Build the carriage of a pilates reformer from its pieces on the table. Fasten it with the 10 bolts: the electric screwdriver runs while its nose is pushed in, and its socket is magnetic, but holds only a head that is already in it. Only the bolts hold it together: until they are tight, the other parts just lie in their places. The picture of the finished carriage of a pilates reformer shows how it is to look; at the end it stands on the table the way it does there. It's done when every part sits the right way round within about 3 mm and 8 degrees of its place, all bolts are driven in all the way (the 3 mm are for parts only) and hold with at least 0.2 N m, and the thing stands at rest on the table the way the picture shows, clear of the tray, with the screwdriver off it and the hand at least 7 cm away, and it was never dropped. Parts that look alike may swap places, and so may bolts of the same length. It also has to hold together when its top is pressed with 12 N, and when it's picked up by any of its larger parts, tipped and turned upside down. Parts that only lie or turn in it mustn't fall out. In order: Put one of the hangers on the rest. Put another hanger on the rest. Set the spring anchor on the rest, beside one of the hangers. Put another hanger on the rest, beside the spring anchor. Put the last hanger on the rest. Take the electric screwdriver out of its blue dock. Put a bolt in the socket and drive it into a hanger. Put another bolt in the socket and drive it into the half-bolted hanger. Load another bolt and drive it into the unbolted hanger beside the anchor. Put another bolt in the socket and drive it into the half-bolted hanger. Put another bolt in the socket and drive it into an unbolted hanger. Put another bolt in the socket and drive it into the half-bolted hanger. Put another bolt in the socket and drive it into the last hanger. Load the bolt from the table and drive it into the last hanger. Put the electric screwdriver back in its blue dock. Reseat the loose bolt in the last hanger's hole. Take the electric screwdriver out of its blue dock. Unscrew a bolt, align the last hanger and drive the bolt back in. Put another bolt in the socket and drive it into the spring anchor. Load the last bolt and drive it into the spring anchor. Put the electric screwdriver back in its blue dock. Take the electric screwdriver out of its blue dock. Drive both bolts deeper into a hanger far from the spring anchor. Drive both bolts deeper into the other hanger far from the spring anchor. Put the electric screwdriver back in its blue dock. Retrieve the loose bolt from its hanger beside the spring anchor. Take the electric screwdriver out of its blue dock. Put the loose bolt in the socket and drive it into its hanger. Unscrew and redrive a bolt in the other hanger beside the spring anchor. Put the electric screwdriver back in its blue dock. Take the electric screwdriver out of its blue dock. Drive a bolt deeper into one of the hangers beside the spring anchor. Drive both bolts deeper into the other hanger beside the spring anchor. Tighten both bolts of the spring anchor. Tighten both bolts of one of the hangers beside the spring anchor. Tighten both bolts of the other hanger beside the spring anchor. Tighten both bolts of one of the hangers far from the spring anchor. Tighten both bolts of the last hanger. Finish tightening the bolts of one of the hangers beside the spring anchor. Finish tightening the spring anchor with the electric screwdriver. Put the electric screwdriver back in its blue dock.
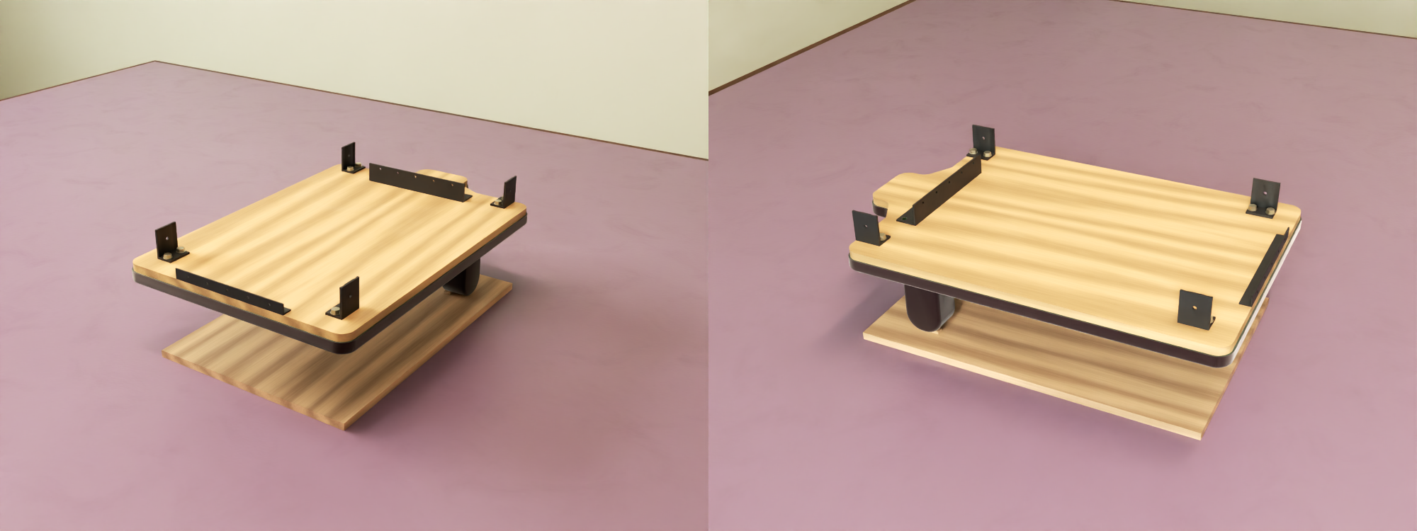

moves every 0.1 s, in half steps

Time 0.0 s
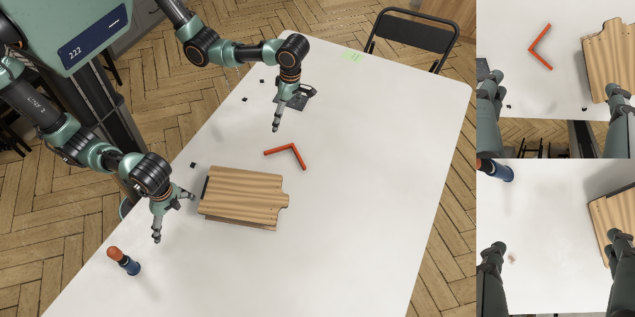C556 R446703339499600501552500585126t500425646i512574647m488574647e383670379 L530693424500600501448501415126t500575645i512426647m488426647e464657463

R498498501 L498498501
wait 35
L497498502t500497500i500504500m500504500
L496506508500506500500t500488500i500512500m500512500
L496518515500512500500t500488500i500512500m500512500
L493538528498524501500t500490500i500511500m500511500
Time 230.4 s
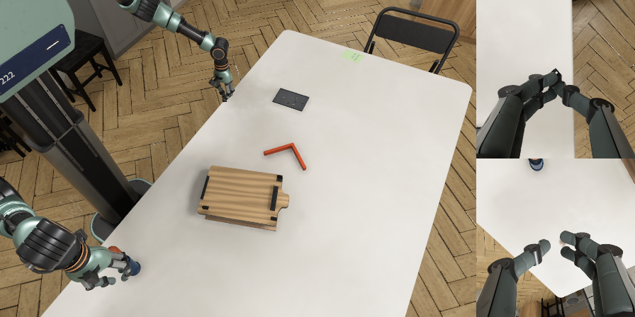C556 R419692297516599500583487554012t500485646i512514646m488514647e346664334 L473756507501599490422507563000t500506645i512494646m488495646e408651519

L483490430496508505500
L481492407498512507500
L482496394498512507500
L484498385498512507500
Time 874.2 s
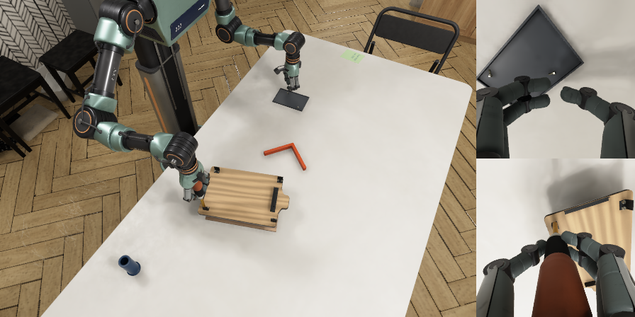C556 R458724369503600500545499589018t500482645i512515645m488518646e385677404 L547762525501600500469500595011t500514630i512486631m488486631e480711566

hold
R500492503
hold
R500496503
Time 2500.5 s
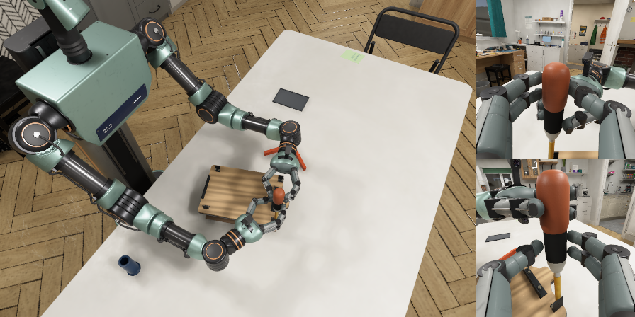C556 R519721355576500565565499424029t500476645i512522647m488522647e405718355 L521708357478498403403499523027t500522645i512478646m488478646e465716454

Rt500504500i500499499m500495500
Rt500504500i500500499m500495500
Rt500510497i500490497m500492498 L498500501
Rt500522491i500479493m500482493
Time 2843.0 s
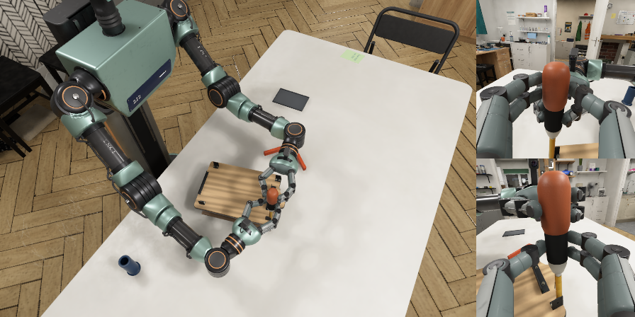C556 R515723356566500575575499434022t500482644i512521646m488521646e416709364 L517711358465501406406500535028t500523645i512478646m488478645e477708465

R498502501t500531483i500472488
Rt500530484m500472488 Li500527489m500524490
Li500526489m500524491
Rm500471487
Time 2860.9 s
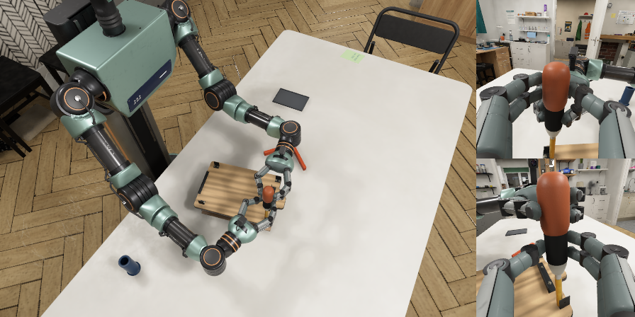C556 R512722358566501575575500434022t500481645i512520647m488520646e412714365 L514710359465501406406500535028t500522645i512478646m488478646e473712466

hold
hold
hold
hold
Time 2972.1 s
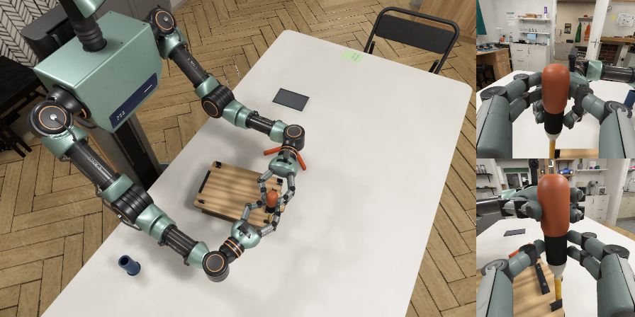C556 R514721353566501575575500434027t500479646i512522647m488522647e410712355 L516709355464500407407499536027t500522644i512478646m488478645e471710456

Rt500512496i500489496m500489496
Rt500523489i500478492m500478492
Rt500532482i500471488m500470488
Rm500472488
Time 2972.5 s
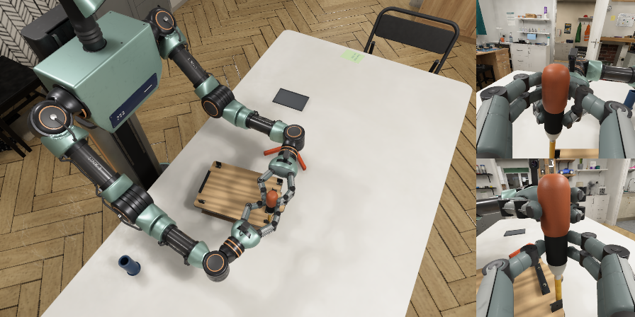C556 R514721353566501575575500434023t500481645i512521646m488520646e410712355 L516709355464500407407499536027t500522644i512478646m488478645e471710456

Rm500472488
hold
hold
hold
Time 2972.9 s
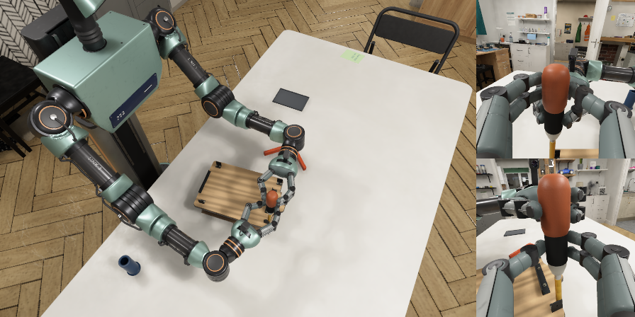C556 R514721354566501575575500434023t500481644i512521646m488520646e410712355 L516709355464500407407499536027t500522644i512478646m488478645e471710456

hold
hold
hold
hold
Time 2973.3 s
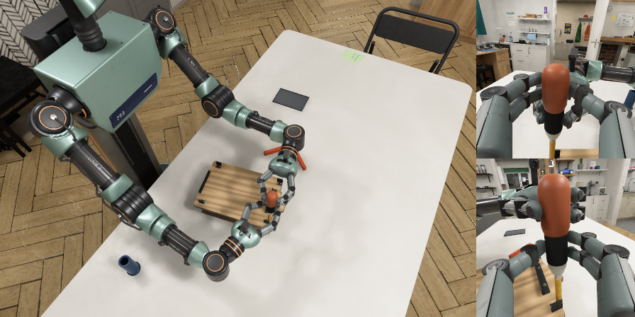C556 R514721354566501575575500434023t500481644i512521646m488520646e410712355 L516709355464500407407499536027t500522644i512478646m488478645e471710456

hold
hold
hold
hold
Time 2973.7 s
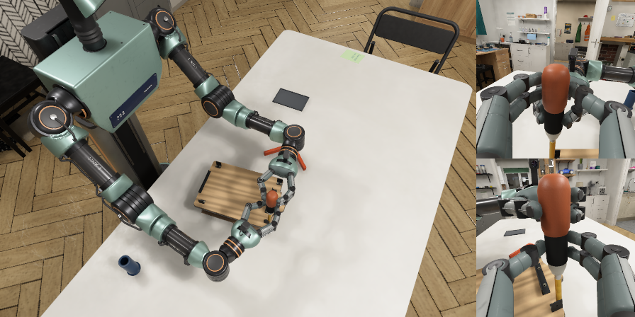C556 R514721353566501575575500434023t500481644i512521646m488520646e410712355 L516709355464500407407499536027t500522644i512478646m488478645e471710456

hold
hold
hold
hold
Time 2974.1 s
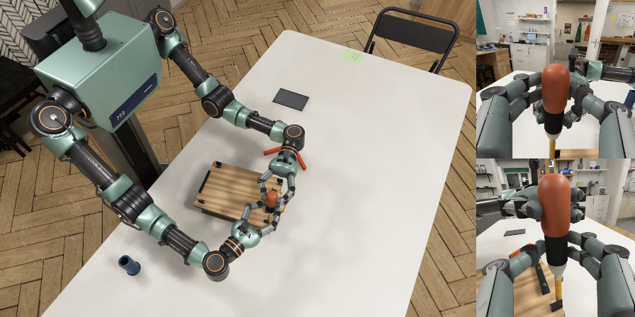C556 R514721353566501575575500434023t500481644i512521646m488520646e410712355 L516709355464500407407499536027t500522644i512478646m488478645e471710456

hold
hold
hold
hold
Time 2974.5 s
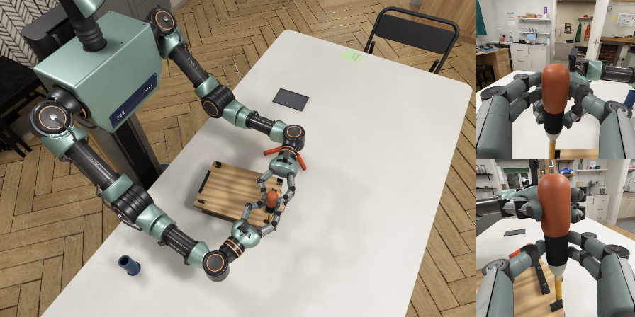C556 R514721353566501575575500434023t500481644i512521646m488520646e410712355 L516709355464500407407499536027t500522644i512478646m488478645e471710456

hold
hold
hold
hold
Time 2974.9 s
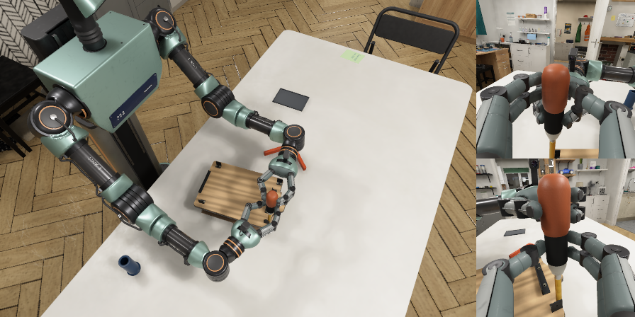C556 R514721353566501575575500434023t500481644i512521646m488520646e410712355 L516709355464500407407499536027t500522644i512478646m488478645e471710456

hold
hold
hold
hold
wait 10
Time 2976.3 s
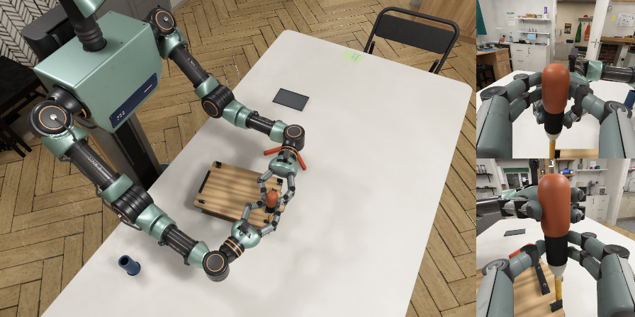C556 R514721353566501575575500434023t500481644i512521646m488520646e410712355 L516709355464500407407499536027t500522645i512478646m488478645e471710456

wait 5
Lt500475489i500523491m500521492
Lt500490497i500509498m500508498
Lt500501500i500499500m500499500
Lt500502500i500498500m500498500
Lt500502500i500497500m500497500
Lt500503500i500496500m500496500
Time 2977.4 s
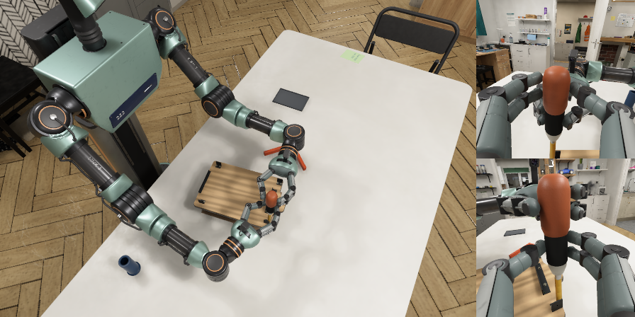C556 R514721354566501575575500434023t500481644i512521646m488520646e410712355 L516708355464499407407499536034t500526645i512475647m488475646e471710456

Lt500506500i500493500m500494500
Lt500507500m500495501
Lt500504501
hold
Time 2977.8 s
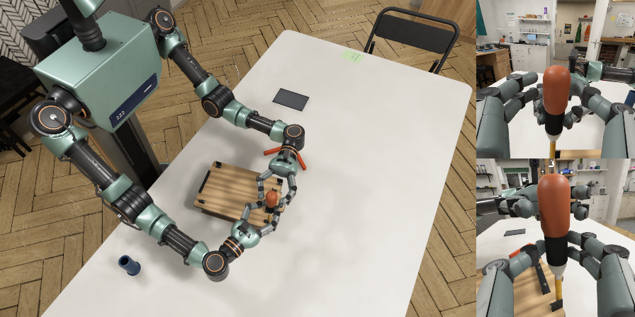C556 R514721353566501575575500434023t500481644i512520646m488520646e410712355 L516708355464500407407499536046t500532645i512469647m488470647e471710456

Lm500499500
L498500504
L499500506
L499500506498500501500
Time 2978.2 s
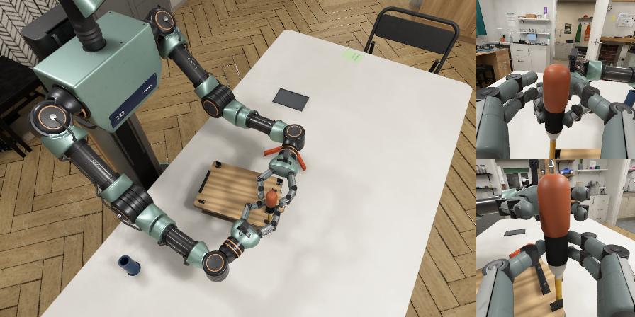C556 R514721353566501575575500434023t500481644i512520646m488520646e410712355 L516709355464500407407499536046t500532646i512469647m488469647e471710456

hold
hold
hold
Lt500494500i500505500m500505500
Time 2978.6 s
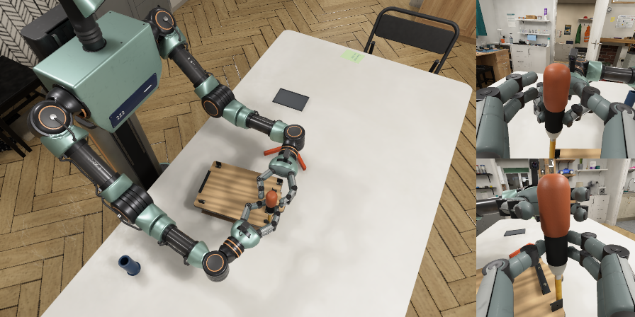C556 R514721353566501575575500434023t500481644i512520646m488520646e410712355 L516709355464499407407499536046t500532646i512469647m488469647e471710456

hold
Lt500494500i500505500m500505500
Lt500494500i500505500m500505500
Lt500494499i500505500m500505500
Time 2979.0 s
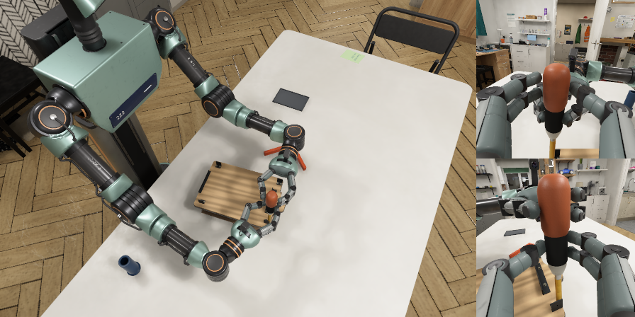C556 R514721353566501575575500434023t500481644i512521646m488520646e410712355 L516709356464499407407499536033t500525646i512475647m488475647e471710456

Lt500499499i500505500m500505500
Lt500497499i500501500m500501500
Lt500485495i500509497m500509497
Lt500472488i500518493m500518493
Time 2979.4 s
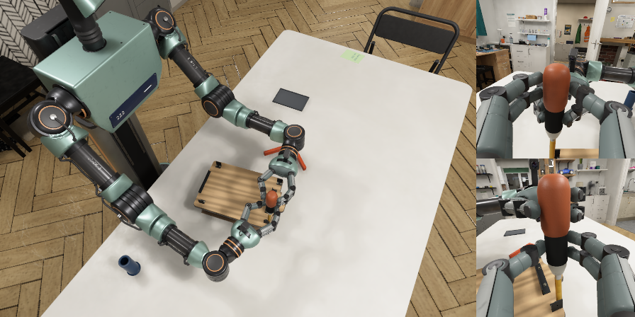C556 R514721354566501575575500434023t500481644i512521646m488520646e410712355 L516709355464499407407499536030t500524646i512477646m488477646e471710456

Lt500464481i500526489m500526489
Lt500465482
Lt500466483
Lt500467483
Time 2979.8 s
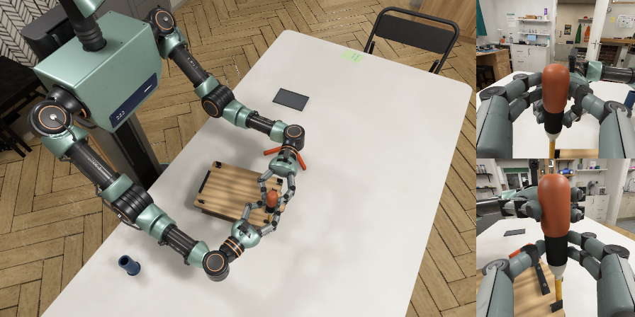C556 R514721354566501575575500434023t500481644i512521646m488520646e410712355 L516709355464499407407499536027t500522645i512478646m488478646e471710456

hold
hold
hold
hold
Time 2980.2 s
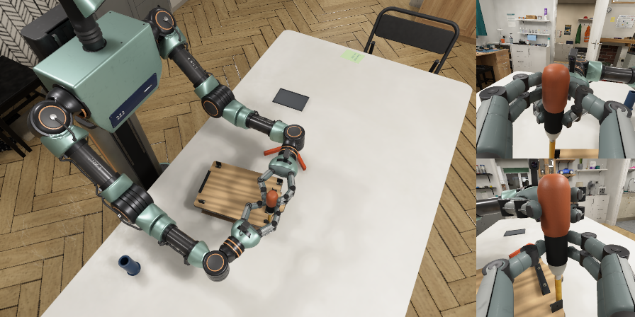C556 R514721354566501575575500434023t500481644i512521646m488520646e410712355 L516709355464499407407499536028t500522645i512478646m488478646e471710456

hold
hold
L498498504
R496502501 L498502504
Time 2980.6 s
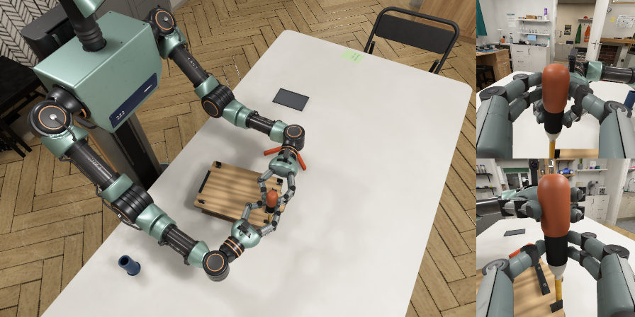C556 R514721354566501575575500434023t500481644i512521646m488520646e410712355 L516709355464499407407499536028t500522645i512478646m488478646e471710456

R497506502 L498506504
R496510501 L498510504
R497512500 L500512503
R497510500498500501500
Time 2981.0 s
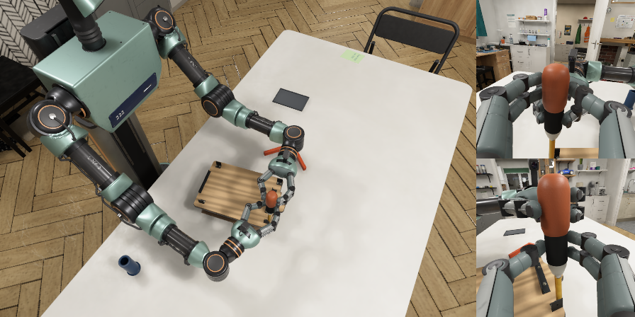C556 R514722354566501575575499434023t500481644i512521646m488520646e410712355 L516710356464498407407499536027t500522645i512478646m488478646e471710456

hold
hold
hold
hold
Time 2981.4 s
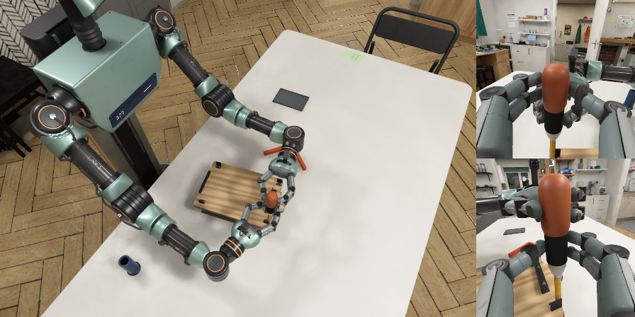C556 R514723354566502575575500434023t500481644i512521646m488520646e411712355 L516711356464498407407499536027t500522645i512478646m488478646e472710456

R497500500
R497496500i500472488 L500496503
R497492500t500530484 L500492503
R497492500 L498490504
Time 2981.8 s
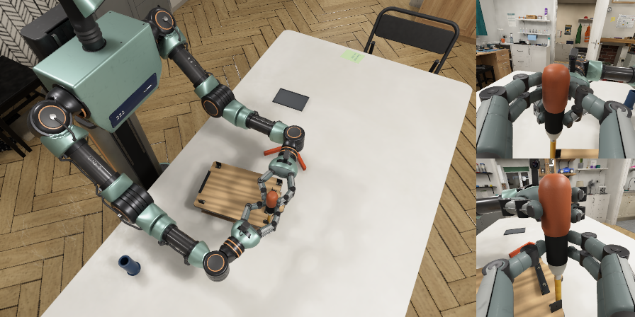C556 R514722354566502575575500434023t500481644i512521647m488521647e410712355 L516710356465499406406499535027t500522645i512478646m488478646e471710456

R497490500 L497490502
hold
hold
L498496504
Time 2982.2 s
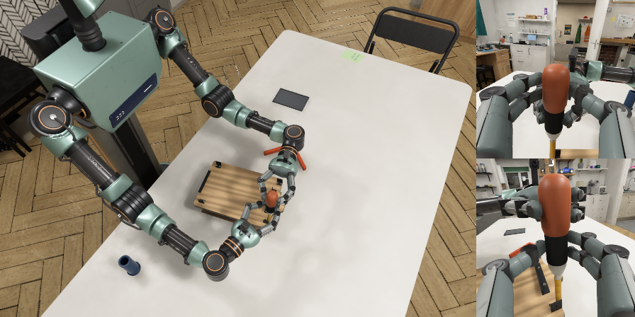C556 R514721354566502575575500434023t500481644i512521646m488520647e410712355 L516709355464499407407499536027t500522645i512478646m488478646e471710456

hold
hold
hold
hold
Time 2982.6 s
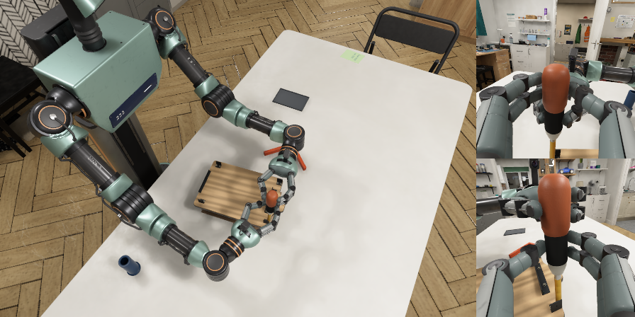C556 R514721354566502575575500434023t500481644i512521646m488520647e410712355 L516709356464499407407499536027t500522645i512478646m488478646e471710456

hold
R497500500500498500500t500519492i500482494m500482494 L497498502500498500500
R499498498500492500500t500503499i500497499m500497499 L497498502500492500500
R499498498500488500500t500499500i500501500m500501500 L495496504500488500500t500467484
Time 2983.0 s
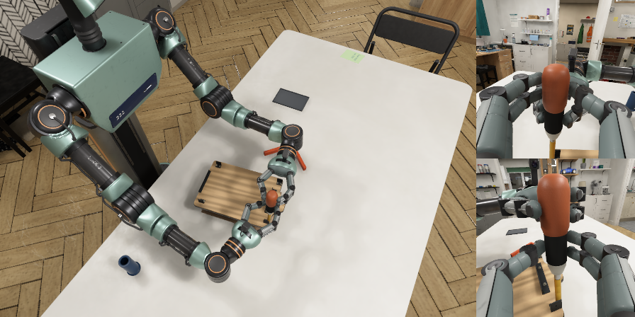C556 R514721354563502577577500437025t500479645i512521647m488521647e412710354 L516709356468499405405499532027t500522645i512478646m488478646e470712456

R498496501t500498500i500503500m500503500
R497494502t500498500i500504500m500504500 L498496504
Rt500495500i500506500m500506500 L498494504
R497494502t500491500i500507500m500507500 L498494504
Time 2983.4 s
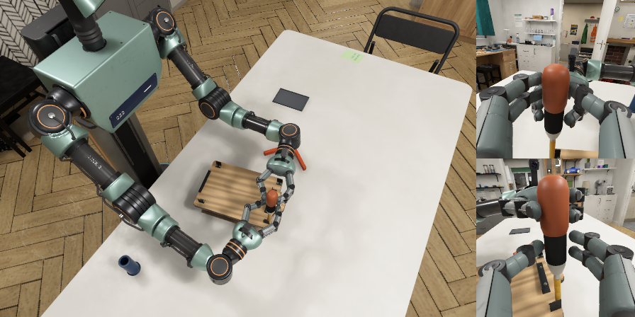C556 R514721353562502579579500438034t500475645i512526647m488526647e413708353 L516709356470499405405499530027t500522645i512478646m488478646e468714457

R497494502t500493500i500505500
L498492501
R497494502 L498490501
R498494504
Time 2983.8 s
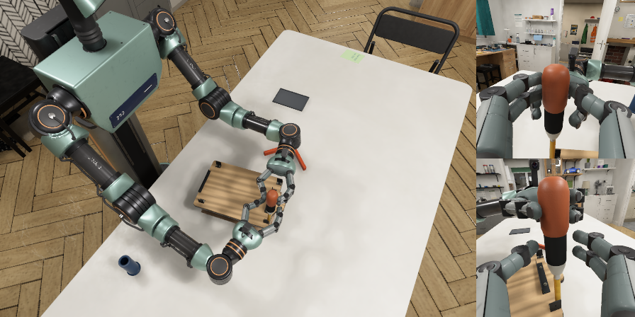C556 R514721353562502579579500438044t500469645i512530647m488530647e413708353 L516709356470499405405498530027t500522645i512478646m488478646e468714457

R498492504 L497488502
R498490504 L497488502
R497490502500504500500 L497490502500504500500
R497490502500508500500 L500490503500508500500
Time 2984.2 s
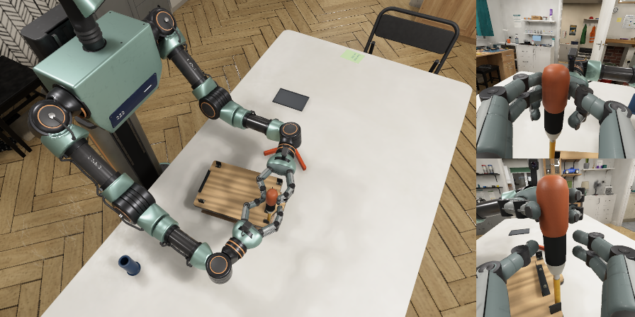C556 R514719353563502578578500437044t500469645i512530647m488530647e413709353 L516707356468499405405499532027t500522645i512478646m488478646e468713457

R495492504500510500500 L500490503500508500500
R496492505500508500500 L500492503500506500500
L497494502500504500500
hold
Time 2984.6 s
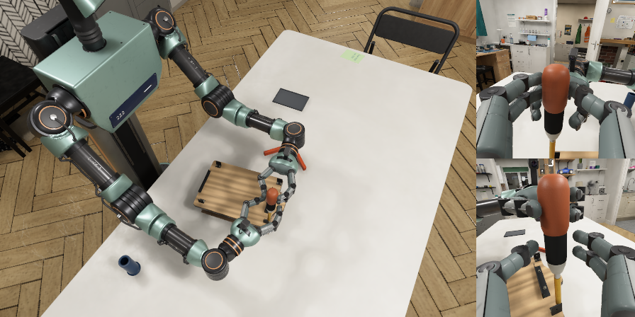C556 R514718354566502575575500434044t500469645i512530647m488530647e409713355 L516706356464499407407499536027t500522645i512478646m488478646e471710456

R498498501 Lm500526490
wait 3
Li500526490
hold
hold
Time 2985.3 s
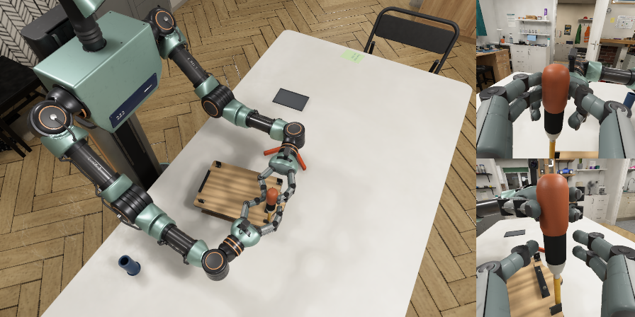C556 R514719354566502575575500434044t500469645i512530647m488530647e410713355 L516706356464499407407499536027t500522645i512478646m488478646e471710456

Lm500526489
hold
hold
hold
hold
Li500526489
hold
hold
hold
hold
Lt500468484
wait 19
Lt500468485
hold
hold
hold
hold
hold
hold
hold
hold
hold
hold
hold
hold
hold
hold
hold
hold
R497498502 L498498501
R497500502 L497502500
R497502502 L497502500
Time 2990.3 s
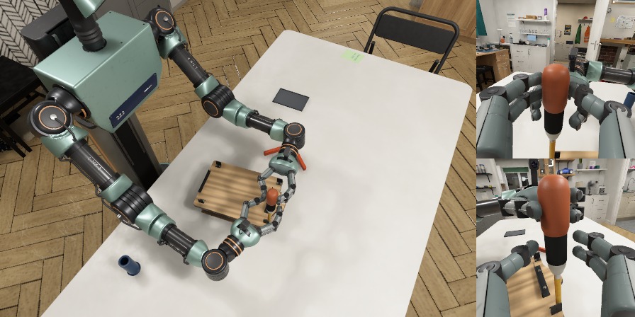C556 R514719354566502575575500434044t500469645i512530647m488530647e410713355 L516707356464499407407499536027t500522645i512478646m488478646e471710456

L497500500
R497500502501500502500 L496500501
R497502502 L497500502
R496504501500500500500 L497502502
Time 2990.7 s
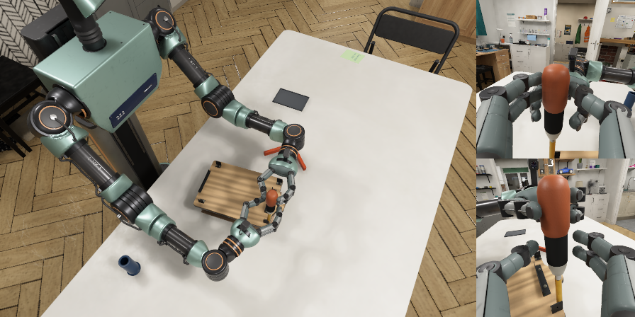C556 R514720354566502575575501434044t500469645i512530647m488530647e410713355 L516708355464499407407499536027t500522645i512478646m488478646e471710456

R496504501t500501501i500498500m500498500 L498502504
R497502502t500504501i500495500m500494500 L497502502
R497502502t500505500i500495500 L497500502
Rt500506500i500495500m500494500
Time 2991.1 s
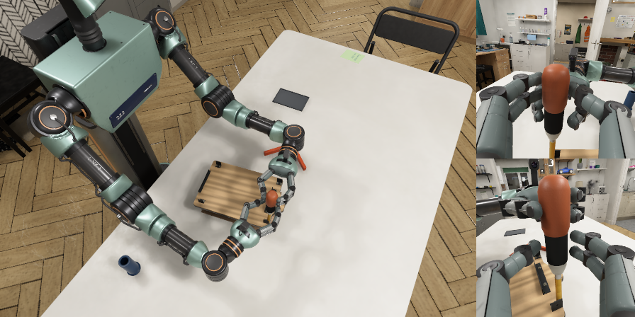C556 R514721353566502575575501434035t500473646i512526647m488525647e409713355 L516709355464499407407498536027t500522645i512478646m488478646e471710456

Rt500506500i500495500m500494500
Rt500505500i500495500m500494500 L497496502
Rt500506500i500495500m500498500
Rt500506500i500499500
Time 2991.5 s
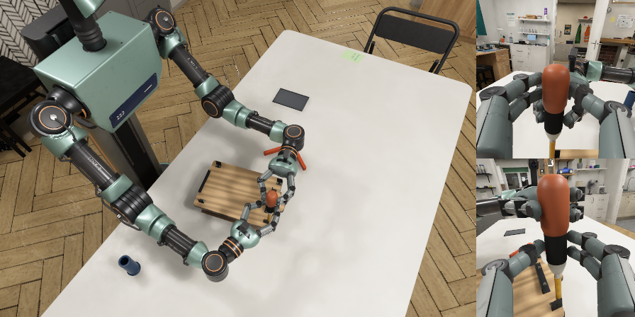C556 R514721353566502575575501434027t500478646i512522647m488522647e409713355 L516709355464499407407499536027t500522645i512478646m488478646e471710456

Rt500509497i500493498m500492497
Rt500521490i500483493m500481493
Rt500531482i500473488m500472488
Rt500532482i500473488m500471488
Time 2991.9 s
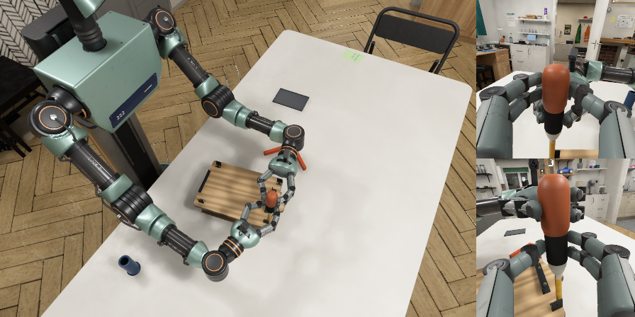C556 R514721353566502575575501434023t500481645i512521646m488521646e409713355 L516709355464499407407499536027t500522645i512478646m488478646e471710456

Ri500473489
hold
hold
hold
